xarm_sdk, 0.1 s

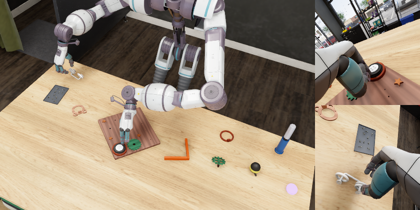R 357 -571 831, -36 6 -93, 91 -21 -36, 35, tips 21 30 153, 30 85 154, 6 86 155. L 685 16 807, 34 7 -94, -82 -46 -33, 0, tips 30 -55 100, 25 -62 154, 8 -55 93. Base. Camera 1550 543 2149, -64 -26 -72, -43 90 5
right.set_servo_cartesian([356.9, -570.9, 831.3, -158.7, 1.0, 77.5])
right.set_gripper_position(247)
right.move_thumb(21.3, 30.5, 152.9)
right.move_index(29.9, 85.3, 154.4)
right.move_middle(5.7, 85.7, 154.7)
left.set_servo_cartesian([685.3, 16.0, 807.3, -160.5, -5.5, -62.9])
left.set_gripper_position(0)
left.move_thumb(30.0, -54.5, 99.8)
left.move_index(25.5, -61.7, 154.2)
left.move_middle(8.3, -54.6, 92.8)
base.move(0.0, 0.0, 0.0)

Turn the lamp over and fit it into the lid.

right.set_servo_cartesian([357.2, -571.0, 831.1, -158.7, 1.0, 77.5])
right.set_gripper_position(243)
right.move_thumb(21.7, 30.8, 152.7)
right.move_index(29.8, 84.8, 154.5)
right.move_middle(5.7, 85.3, 154.9)
left.set_servo_cartesian([687.8, 16.8, 809.4, -160.6, -5.4, -62.9])
left.move_thumb(29.7, -54.9, 99.9)
left.move_index(24.5, -67.4, 155.1)
left.move_middle(8.3, -54.6, 92.7)
base.move(0.1, -0.1, 0.0)
